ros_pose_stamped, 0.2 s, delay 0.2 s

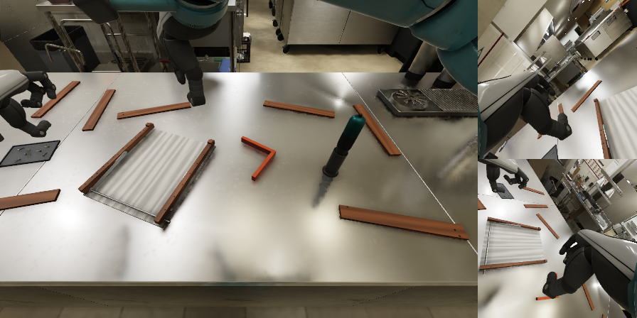R 488 81 324, 1 -1 -100, 90 43 0, 29, tips 16 17 107, 16 78 108, 6 44 74. L 543 382 250, 49 -1 -87, -87 0 -49, 30, tips 16 -16 107, 16 -78 108, 6 -44 74. Base. Head 0 48. Camera 192 0 496, 67 0 -74, 0 -100 0
right_pose: {position: {x: 0.4885, y: 0.0806, z: 0.3235}, orientation: {x: 0.532, y: 0.847, z: -0.002, w: 0.005}}
right_gripper: {position: 0.0290}
right_thumb: {thumb_x: 0.0164, thumb_y: 0.0166, thumb_z: 0.1071}
right_index: {index_x: 0.0161, index_y: 0.0777, index_z: 0.1077}
right_middle: {middle_x: 0.0060, middle_y: 0.0435, middle_z: 0.0741}
left_pose: {position: {x: 0.5427, y: 0.3823, z: 0.2502}, orientation: {x: -0.682, y: 0.686, z: -0.182, w: 0.176}}
left_gripper: {position: 0.0299}
left_thumb: {thumb_x: 0.0159, thumb_y: -0.0161, thumb_z: 0.1068}
left_index: {index_x: 0.0158, index_y: -0.0782, index_z: 0.1076}
left_middle: {middle_x: 0.0060, middle_y: -0.0438, middle_z: 0.0742}
base: {forward: 0.0000, left: 0.0000, turn_left: 0.000}
head: {pan: -0.001, tilt: 0.839}

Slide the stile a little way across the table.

right_pose: {position: {x: 0.4761, y: 0.1137, z: 0.2427}, orientation: {x: 0.417, y: 0.909, z: -0.001, w: 0.002}}
right_gripper: {position: 0.0289}
right_thumb: {thumb_x: 0.0163, thumb_y: 0.0164, thumb_z: 0.1072}
right_index: {index_x: 0.0161, index_y: 0.0779, index_z: 0.1077}
right_middle: {middle_x: 0.0060, middle_y: 0.0437, middle_z: 0.0738}
left_pose: {position: {x: 0.5887, y: 0.3815, z: 0.2217}, orientation: {x: -0.665, y: 0.666, z: -0.240, w: 0.237}}
left_gripper: {position: 0.0300}
left_thumb: {thumb_x: 0.0158, thumb_y: -0.0163, thumb_z: 0.1065}
left_index: {index_x: 0.0155, index_y: -0.0783, index_z: 0.1076}
left_middle: {middle_x: 0.0060, middle_y: -0.0439, middle_z: 0.0739}
base: {forward: -0.0002, left: 0.0000, turn_left: 0.000}
